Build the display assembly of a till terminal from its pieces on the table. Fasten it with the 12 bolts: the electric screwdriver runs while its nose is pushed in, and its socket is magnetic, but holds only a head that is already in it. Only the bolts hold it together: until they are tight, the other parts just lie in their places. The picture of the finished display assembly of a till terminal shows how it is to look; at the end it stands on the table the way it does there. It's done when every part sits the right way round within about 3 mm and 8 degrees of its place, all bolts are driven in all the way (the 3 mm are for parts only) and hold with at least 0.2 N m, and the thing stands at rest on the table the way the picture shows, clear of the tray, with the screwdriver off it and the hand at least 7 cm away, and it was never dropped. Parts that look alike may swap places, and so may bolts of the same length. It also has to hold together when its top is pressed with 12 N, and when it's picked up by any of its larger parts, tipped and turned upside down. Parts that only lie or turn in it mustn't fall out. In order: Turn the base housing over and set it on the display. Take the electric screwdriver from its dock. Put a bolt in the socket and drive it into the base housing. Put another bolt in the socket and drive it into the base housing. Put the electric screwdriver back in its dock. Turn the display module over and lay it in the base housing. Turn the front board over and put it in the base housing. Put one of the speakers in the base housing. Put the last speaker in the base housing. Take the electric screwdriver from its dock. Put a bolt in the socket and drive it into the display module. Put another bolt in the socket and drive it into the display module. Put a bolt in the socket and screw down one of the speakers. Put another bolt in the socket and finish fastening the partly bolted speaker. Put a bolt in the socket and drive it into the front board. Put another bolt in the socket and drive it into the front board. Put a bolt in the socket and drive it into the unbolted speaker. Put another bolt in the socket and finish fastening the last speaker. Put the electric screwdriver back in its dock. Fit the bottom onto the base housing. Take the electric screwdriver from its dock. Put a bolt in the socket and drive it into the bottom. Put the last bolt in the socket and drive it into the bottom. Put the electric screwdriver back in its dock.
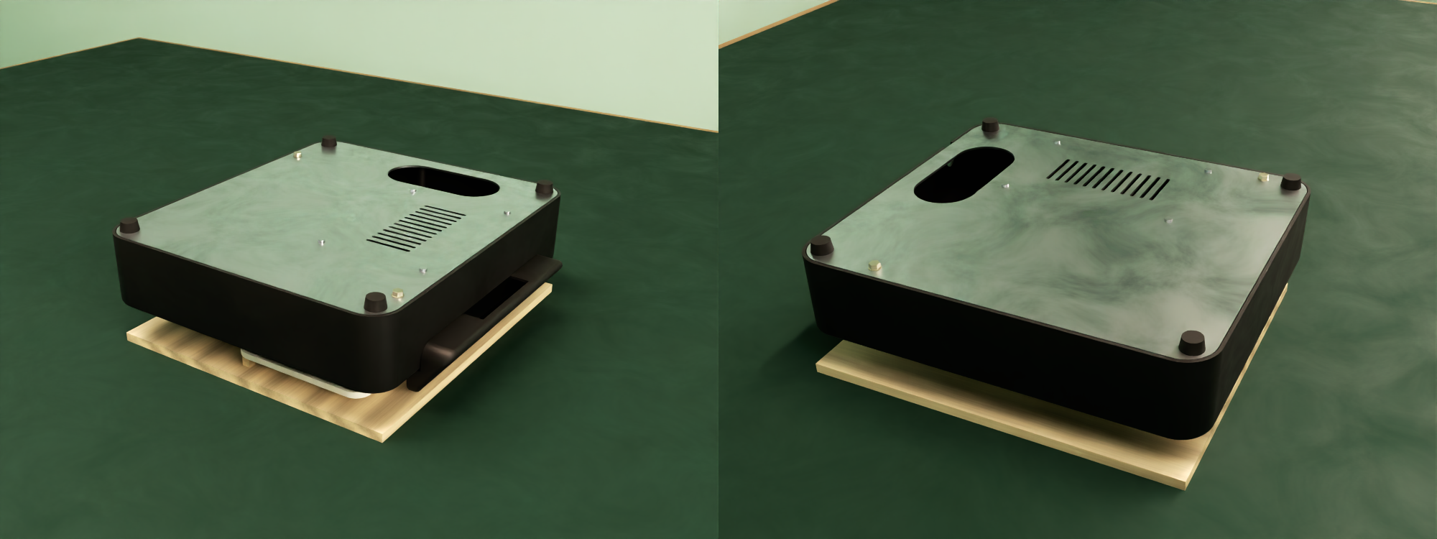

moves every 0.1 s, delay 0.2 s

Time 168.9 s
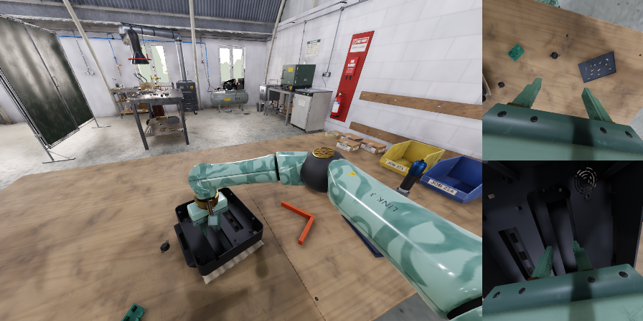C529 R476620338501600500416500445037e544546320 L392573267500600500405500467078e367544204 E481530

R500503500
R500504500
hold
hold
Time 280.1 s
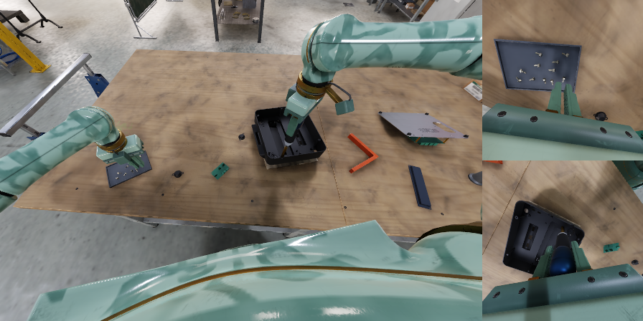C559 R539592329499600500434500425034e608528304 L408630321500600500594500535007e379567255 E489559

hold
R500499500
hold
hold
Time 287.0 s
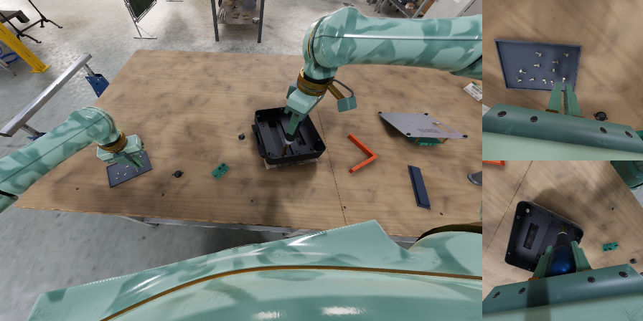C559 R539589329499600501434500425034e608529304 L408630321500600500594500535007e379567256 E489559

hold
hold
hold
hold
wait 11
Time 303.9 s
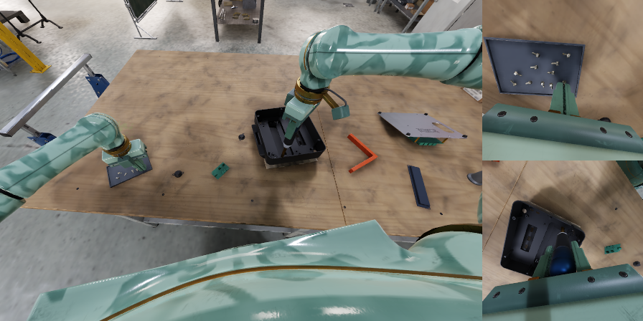C559 R539595330499600501434500425034e608532305 L409635321500600500594500535002e381570255 E489559

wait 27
L500499501
L500496501
L501491501
L503482501501501500500
L508475503502502499500
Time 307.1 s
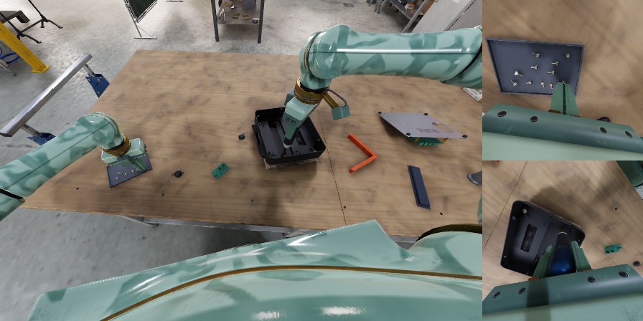C559 R539595330499600501434500425034e608532305 L409634321500600500594500535002e380569256 E489559

L519473505506504498500
L530476508510507496500
L542483511513509495500
L551489513516511494500
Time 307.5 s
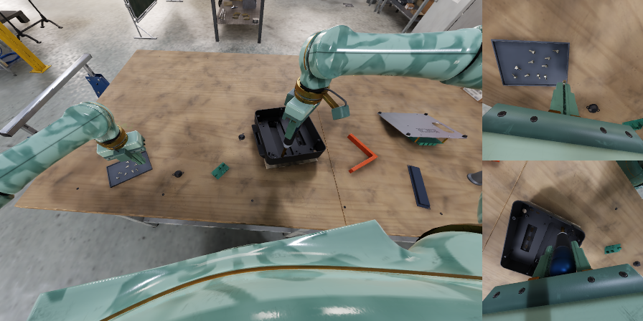C559 R539595330499600501434500425034e608532305 L414624323502600507595496531002e379566256 E489559

L556492514518512493500
L557492514518513493500
L556492515519512494500
L555493516520512495500
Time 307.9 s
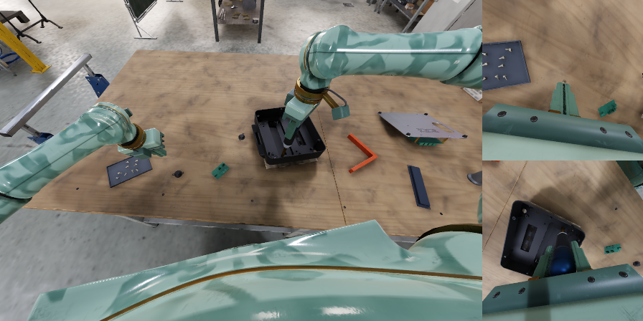C559 R539595330499600501434500425034e608532305 L436619328513595528598482512002e381570257 E489559

L556493515520511496500
L556492514520510497500
L556491513521510497500
L556491513521510497500
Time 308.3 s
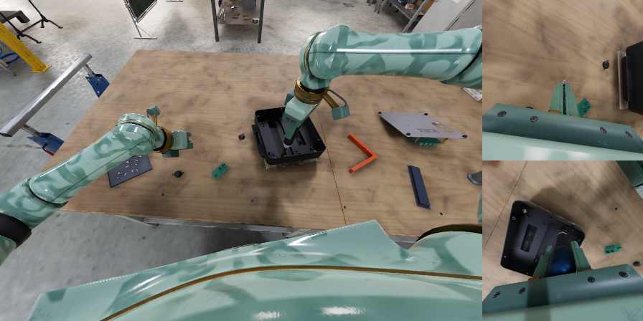C559 R539595330499600501434500425034e608532305 L459616335526583550597476490002e389578260 E489559

L554491513522509498500e531524503
L553491512522508499500
L553490511522507500500
L554490512523507500500
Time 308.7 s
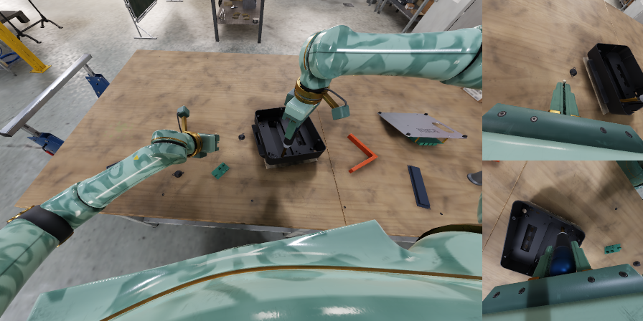C559 R539595330499600501434500425034e608532305 L482612340536564568593479470002e401587263 E489559

L555490514523506500500
L553490516522506501500
L547496515518505501500
L539504513514504501500
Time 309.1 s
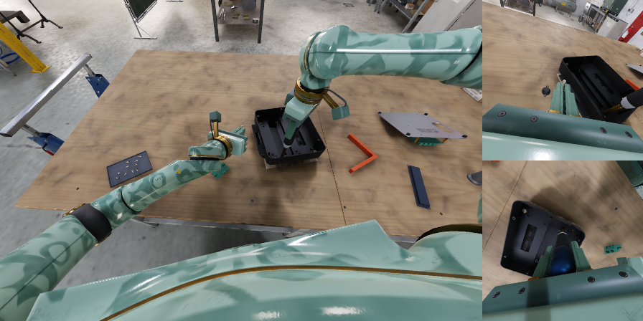C559 R539595330499600501434500425034e608532305 L505608346544539581589491456002e417595265 E489559

L526512511509502500500
L515515509505501500500
L507514506
L502510502
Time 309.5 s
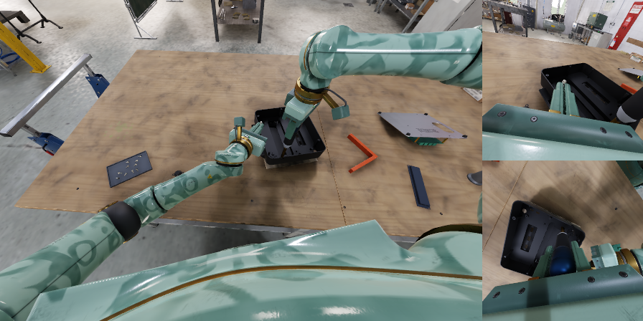C559 R539595330499600501434500425034e608532305 L519609351547525585587500451002e431597267 E489559

hold
hold
hold
hold
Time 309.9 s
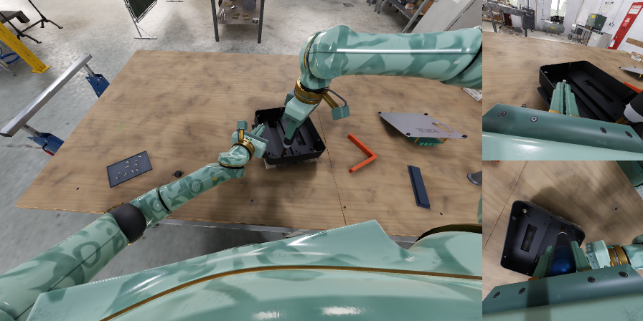C559 R539595330499600501434500425034e608532305 L520613352547524585587501451002e434598266 E489559

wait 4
L501502500
L501505500
L500506500
L500505501
L499505501
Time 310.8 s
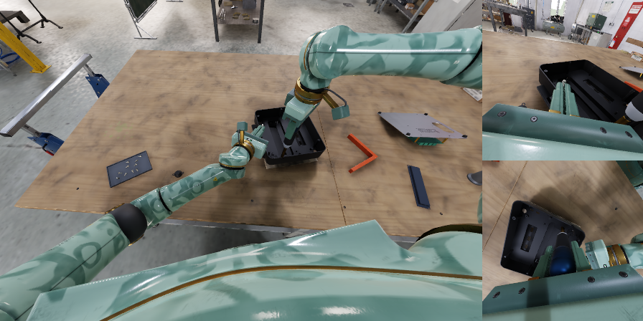C559 R539595330499600501434500425034e608532305 L521614352547524585587501451002e434599266 E489559

hold
hold
L499504500
hold
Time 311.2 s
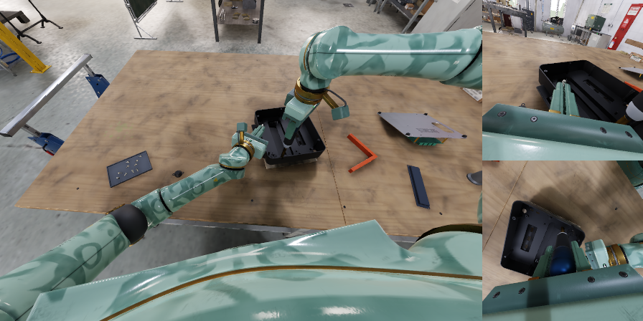C559 R539595330499600501434500425034e608532305 L521614352548523585587501451002e434599266 E489559

hold
hold
hold
hold
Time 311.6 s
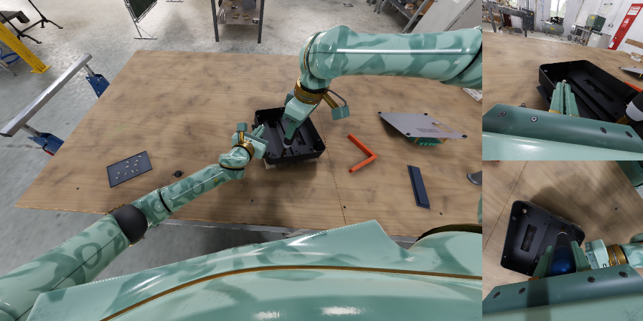C559 R539595330499600501434500425034e608532305 L521614352548523585587501451002e434599266 E489559

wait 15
R500504499
R500502499
R501499500
R501496500
R501492500
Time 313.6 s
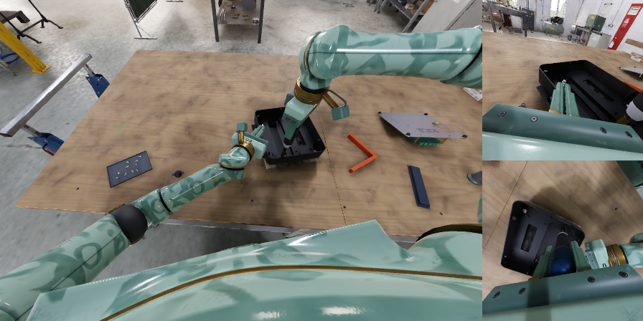C559 R539594330499600501433500425034e608532305 L521614352548523585587501451002e434599266 E489559

R501483499
R501473499 L499503499
R498466500 L498498497
R493462503 L495492493
